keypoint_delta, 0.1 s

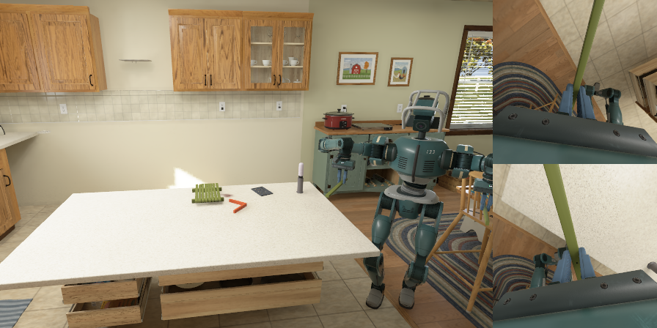R 517 559 1561, 0 100 0, -83 0 56, 17. L 1034 558 1216, 0 100 0, -83 0 55, 10. Base. Camera 1568, 0 29 96, 100 0 0

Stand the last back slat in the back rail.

R500499501487501508514501490 L500499501509501494493501505 B460467492
